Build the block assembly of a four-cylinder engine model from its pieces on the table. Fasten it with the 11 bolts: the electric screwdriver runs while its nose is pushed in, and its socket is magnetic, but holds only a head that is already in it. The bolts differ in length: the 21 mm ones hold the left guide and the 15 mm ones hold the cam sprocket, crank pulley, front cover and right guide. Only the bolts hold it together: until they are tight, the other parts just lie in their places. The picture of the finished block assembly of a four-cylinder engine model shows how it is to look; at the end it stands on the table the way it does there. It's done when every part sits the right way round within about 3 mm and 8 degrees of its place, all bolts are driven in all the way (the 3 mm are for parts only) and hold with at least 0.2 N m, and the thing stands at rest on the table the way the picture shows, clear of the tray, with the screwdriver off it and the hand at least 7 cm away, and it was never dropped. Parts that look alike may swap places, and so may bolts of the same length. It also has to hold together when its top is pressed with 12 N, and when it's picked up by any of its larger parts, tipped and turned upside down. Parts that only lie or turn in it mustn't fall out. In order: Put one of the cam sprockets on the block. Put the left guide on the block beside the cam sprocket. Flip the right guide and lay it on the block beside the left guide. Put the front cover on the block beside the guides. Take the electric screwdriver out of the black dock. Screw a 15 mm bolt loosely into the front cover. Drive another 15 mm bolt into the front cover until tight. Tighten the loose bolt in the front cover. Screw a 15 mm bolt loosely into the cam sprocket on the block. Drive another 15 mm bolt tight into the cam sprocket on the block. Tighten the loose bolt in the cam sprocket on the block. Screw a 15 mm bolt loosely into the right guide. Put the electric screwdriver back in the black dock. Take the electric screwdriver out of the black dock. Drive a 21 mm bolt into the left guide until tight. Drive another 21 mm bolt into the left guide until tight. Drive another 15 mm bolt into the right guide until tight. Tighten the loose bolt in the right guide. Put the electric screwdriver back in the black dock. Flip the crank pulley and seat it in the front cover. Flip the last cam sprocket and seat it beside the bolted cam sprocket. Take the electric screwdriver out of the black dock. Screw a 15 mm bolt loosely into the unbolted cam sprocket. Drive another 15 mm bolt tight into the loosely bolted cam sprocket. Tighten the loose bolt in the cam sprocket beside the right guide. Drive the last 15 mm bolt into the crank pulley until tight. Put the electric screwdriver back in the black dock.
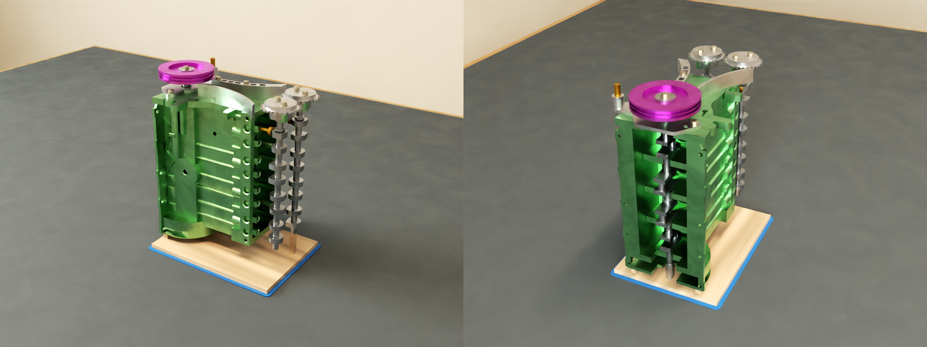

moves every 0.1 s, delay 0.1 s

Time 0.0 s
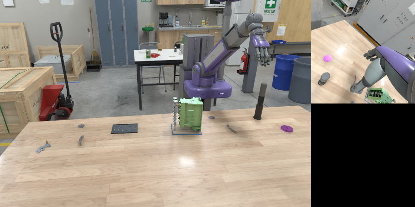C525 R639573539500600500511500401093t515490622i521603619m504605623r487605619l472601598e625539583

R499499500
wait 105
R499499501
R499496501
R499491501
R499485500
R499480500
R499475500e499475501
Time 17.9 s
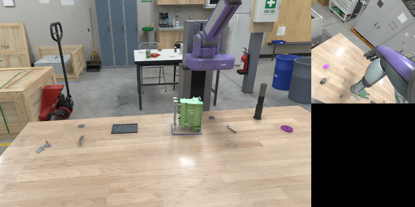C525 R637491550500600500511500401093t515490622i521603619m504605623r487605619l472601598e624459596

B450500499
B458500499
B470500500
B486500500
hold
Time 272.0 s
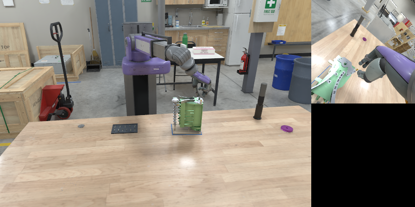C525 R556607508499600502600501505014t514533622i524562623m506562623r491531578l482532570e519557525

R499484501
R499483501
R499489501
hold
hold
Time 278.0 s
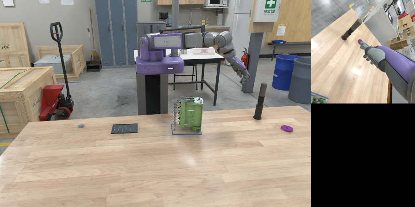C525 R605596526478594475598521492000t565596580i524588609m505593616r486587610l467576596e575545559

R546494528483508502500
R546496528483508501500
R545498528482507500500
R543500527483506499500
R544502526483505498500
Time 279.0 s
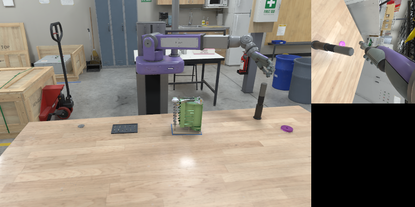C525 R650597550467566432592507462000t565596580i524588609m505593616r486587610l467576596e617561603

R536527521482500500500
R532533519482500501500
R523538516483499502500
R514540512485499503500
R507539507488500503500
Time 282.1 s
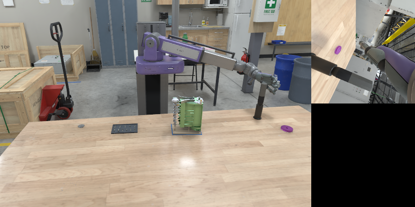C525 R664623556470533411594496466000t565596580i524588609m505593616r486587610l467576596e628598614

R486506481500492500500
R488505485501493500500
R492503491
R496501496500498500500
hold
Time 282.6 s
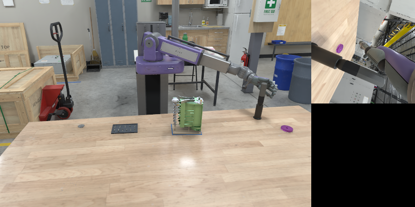C525 R660626549479533408597496477000t565596580i524588609m505593616r486587610l467576596e619600608

R499500500
hold
hold
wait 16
R496501495
R491504488500499500500
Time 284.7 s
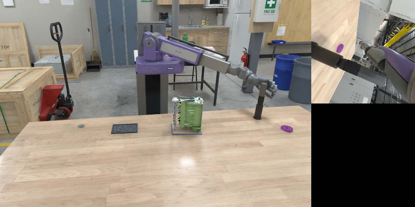C525 R660626549480533408597496477000t565596580i524588609m505593616r486587610l467576596e619600607

R488506484
R487506484500499500500
R488504487
R488503491
R491501495
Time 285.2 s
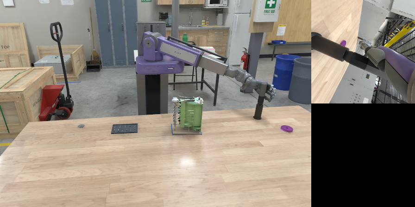C525 R654629542481533408598496478000t565596580i524588609m505593616r486587610l467576596e613602601

hold
hold
hold
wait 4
R497500499
R496500499
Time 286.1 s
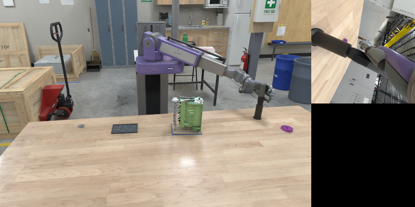C525 R653629541481533408598496478000t565596580i524588609m505593616r486587610l467576596e612603601

R497500499
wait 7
R498500499
hold
hold
R498499499
hold
hold
hold
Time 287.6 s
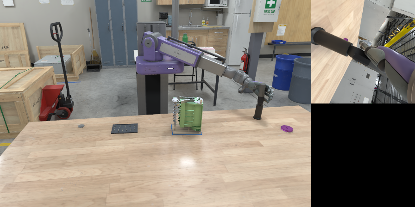C525 R652630540480533407598497478000t565596580i524588609m505593616r486587610l467576596e611603600

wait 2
Ri499489499m500488498r501488499l501491499
Ri499484497m500483497r501484497l502487497
Ri499485497m500483496r501484496l502488497
Ri499486495m500484495r501485494l502488496
Ri499487494m500485493r501486493l500499500
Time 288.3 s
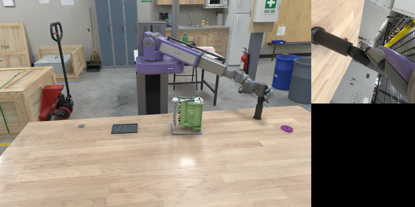C525 R652630540480533407598497478000t565596580i523572606m505575612r488570607l469563593e611603601

Ri499487493m500486492r500487492l500503501
Ri500488492m500487491r500488491
Ri500489491m500488490r500488490
Ri500488490m500487489r501487489
Ri500501500m500487487r500487487
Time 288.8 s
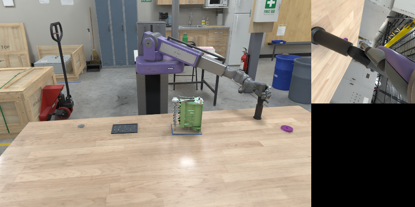C525 R652630540480532407597496478000t565596580i522553595m505551597r488547592l469564594e612603600

Rm500487485r501488486
Ri500500499m500501500r500501500l500497499
Ri500499499m500500499r500500499
Ri500498498m500500498r500500499l500497499
Ri500497497m500499497r500499498l501496498
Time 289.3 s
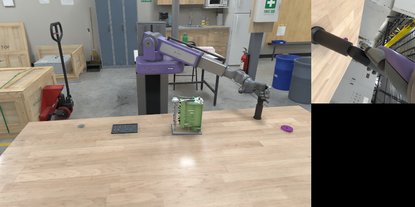C525 R652630540480532407597497478000t564596580i522554595m505544591r489540586l469562593e612603600

Ri500497496m500498496r500499497
Ri500497496l501496498
Ri499497496m500498495r500498496
Rm500498495l500498499
Rr500498496l500498499
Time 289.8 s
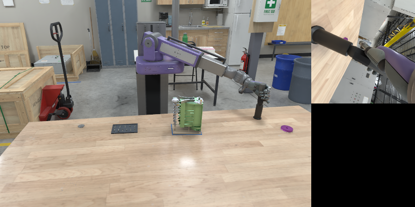C525 R652630540480532407597496477000t565596580i523553594m505543589r489539584l470556590e612603600

hold
Rm500498495l500498499
Rl500498499
hold
Rl500498499
hold
Rl501498499
R498499501l501498499
R499493501
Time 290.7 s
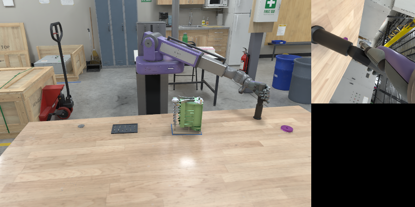C525 R652630540480532407597496478000t565596580i523552594m505542588r489539584l471552588e612603600

R499485500l500498499
R499475501i499497496m500498495l500498499
R500466501r500498496l500498499
R500460501l500498499
R499456500i500497496l500498499
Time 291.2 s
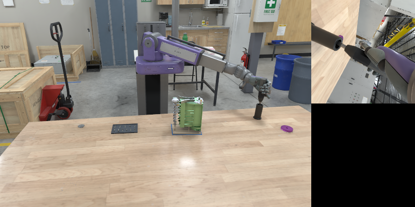C525 R652618540481532407598497478000t565596580i522551593m505541588r489538583l471549587e611593600

R499458500501500499500m500498495l500498499
R499462499l501499499
R499475499i500497496l501499498
R499488500m500498495r500499496l500499498
hold
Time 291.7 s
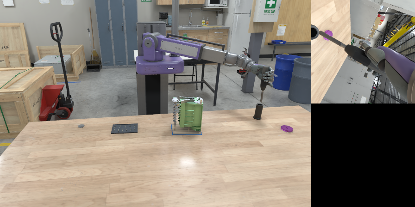C525 R652603539481533408598496478000t565596579i522550592m505541587r489537583l472547584e610580600

Rl500499498
Rr500499496
R499498500l500499498
Rl500499498
Rm500498495
Rl500499498
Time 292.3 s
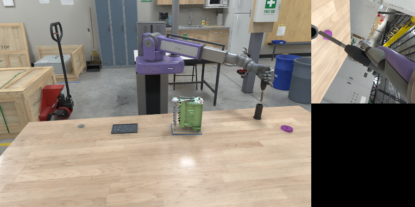C525 R652603539481533407598496478000t565596579i522550592m505540587r489537582l472545581e610580600

hold
Rr500499496l500499498
Ri500497496
Rl500499498
hold
Rm500498495r500499496
Rl500499498
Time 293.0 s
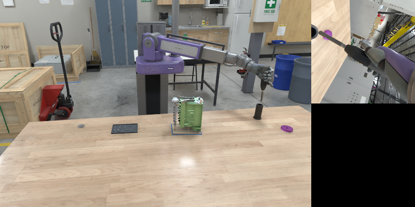C525 R652603539481533407598496478000t565596579i522549592m505540587r489537582l472544579e610580600

hold
Rm500498494r500499496
hold
hold
Rr500499496
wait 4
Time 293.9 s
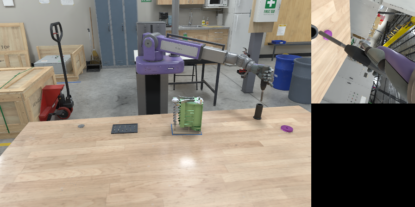C525 R652603539481533407598496478000t565596579i522549591m505539587r489536582l472544578e610580600

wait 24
R499496500
R499492501
R498487501
R499482501
R499483500
R499490500
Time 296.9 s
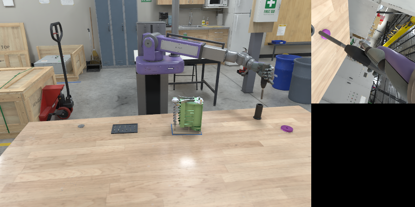C525 R652598540481533407598496478000t565596579i522549591m505539587r489536582l472544578e610576600

R499495500
hold
hold
hold
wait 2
B498498500
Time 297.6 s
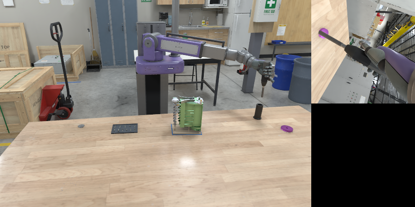C525 R652597539481533407598496478000t565596579i522549591m505539587r489536582l472544578e610575600

B494491500
B488482499
B481474499
B475466499
B471459499
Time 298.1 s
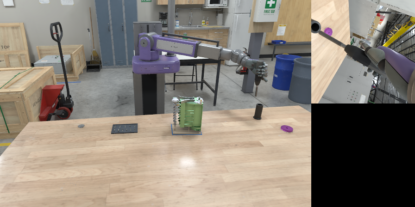C525 R640597546480533408597496478000t565596579i522549591m505539587r489536582l472544578e598575607

B467454499
B464450499
B462448499
B461446498
B462447498
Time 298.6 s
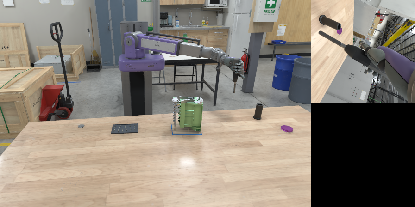C525 R610597562480533408597496478000t565596579i522549591m505539587r489536582l472544578e569575623

B463448499
B466453499
B470457499
B475464499
B479471499
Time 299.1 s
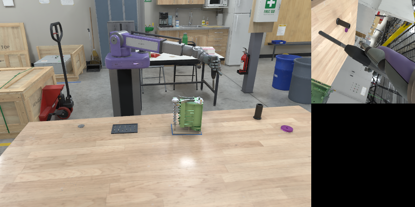C525 R583597577480533408597496477000t565596579i522549591m505539587r489536582l472544578e542575638

B485480499
B492488500
hold
hold
hold
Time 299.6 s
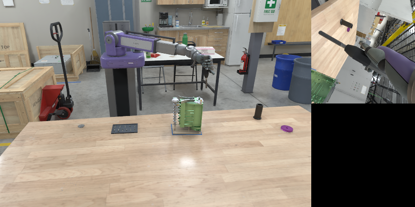C525 R577597580480533408597496477000t565596579i522549591m505539587r489536582l472544578e536575641

hold
hold
hold
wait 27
R498497500
R495493499501501500500
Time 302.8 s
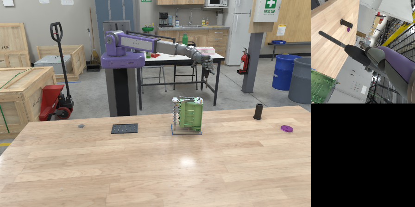C525 R577597580480533408597496477000t565596579i522549591m505539587r489536582l472544578e536575641

R489491496501502500500
R479496491501505500500
R468502486501507500500
R460506482501509501500
R455507480501510501500
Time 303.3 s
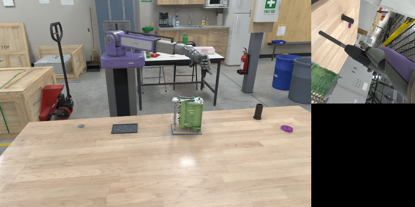C525 R567596576473533410595497470000t565596579i522549591m505539587r489536582l472544578e529574638

R452507479501511501500
R451507479501512501500
R451508478502512501500
R451510478502512501500
R452510478501512501500
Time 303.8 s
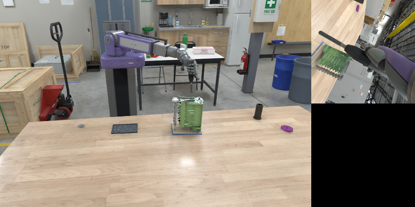C525 R542601565456534417588499453000t565596579i522549591m505539587r489536582l472544578e516577631

R452508477501511501500
R452507477501511501500
R452507478502512501500
R451507478501512501500
R450507478501512501500
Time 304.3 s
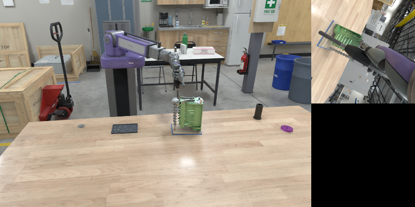C525 R518606554440534428577502437000t565596579i522549591m505539587r489536582l472544578e505581621

R450507478501511501500
R451507478502511501500
R451508477501512501500
R451509477501512500500r500499496
R451509476501511500500
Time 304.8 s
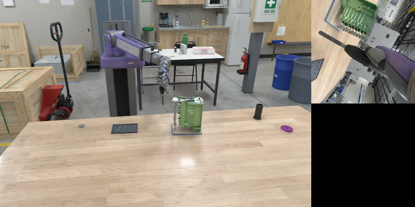C525 R493610543426533441563504423000t565596579i522549591m505539586r489536582l472544578e493584610

R450508476501511501500
R450508477501511501500
R450508479501512501500
R451509480501511500500i500497496
R453510480501511500500
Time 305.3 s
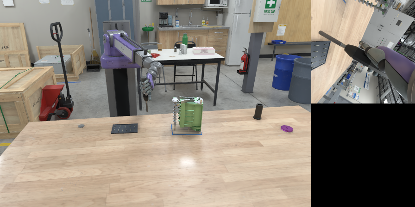C525 R468615532416533457547506412000t565596579i522549591m505539586r489536582l472544578e481588596

R456509482501510500500
R460506484501509501500l500499498
R466505486501507501500
R474503488501506500500
R486501493r500499496
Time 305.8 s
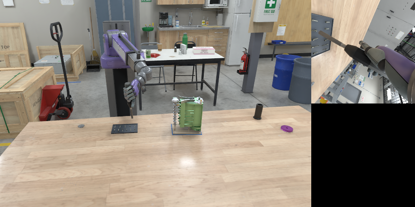C525 R447620524410532472533508406000t565596579i522548591m505539586r489536582l472543578e471592585

hold
hold
hold
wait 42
R500496500499499499500
R500492497499498499500
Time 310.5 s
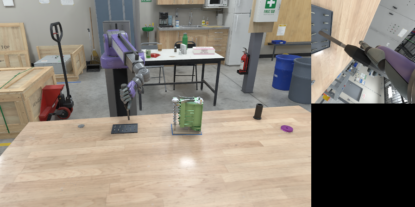C525 R445620523409532473531509405000t565596579i522548591m505539586r489536581l472543577e471592584

R502495491500493499500
R504503484500487499500
R506509479500483499500
R507511478500482499500
R507511479500482499500
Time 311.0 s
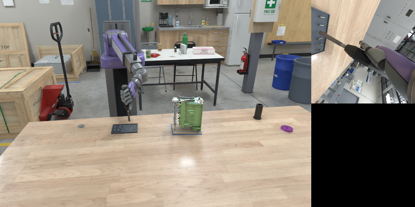C525 R448621516414532460545508411000t565596579i522548591m505539586r489536581l472543577e467592583

R507510481500483499500
R505509486500487499500
R502509491500492499500
R500506496500496499500
hold
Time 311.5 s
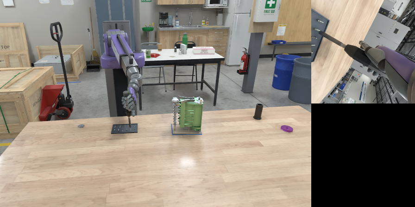C525 R451626507426532441564508424000t565596579i522548591m505539586r489536581l472543577e461597580

R500499501
hold
hold
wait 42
R499498503
R499498505
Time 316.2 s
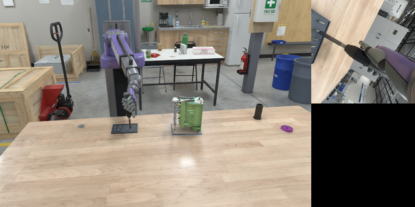C525 R452627506427532440565507425000t565596579i522548591m505539586r489536581l472543577e461598579

R499499504
R499500502
R499501500
R499501500
R499502500
